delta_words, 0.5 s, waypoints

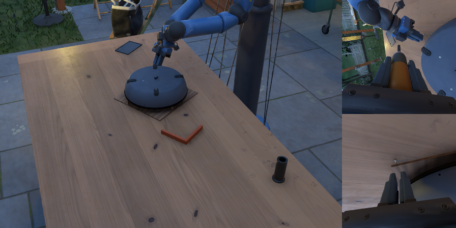R -88 1046 1856, -35 86 -36, 73 1 -69, 10. L -48 832 1727, -29 58 76, -1 79 -61, 34. Base. Camera 1855, -1 59 81, 100 1 0

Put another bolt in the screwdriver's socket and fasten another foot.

R down 9 away 1 tipaway 0 open 1 L up 1 tipaway 0 close 12 B500500500
